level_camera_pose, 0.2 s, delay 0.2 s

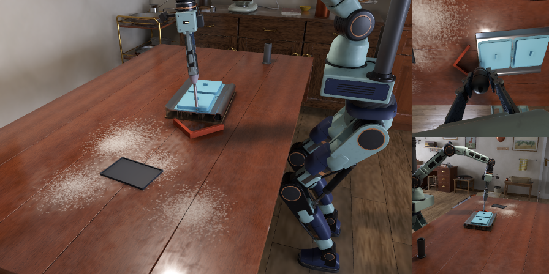R -45 351 1113, 9 100 -1, 6 1 100, 36. Base. Camera 554, 0 49 87, 100 0 0
R489588528509600499506501600036 B500500500

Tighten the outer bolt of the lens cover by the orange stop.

R488589529511599498505502600026
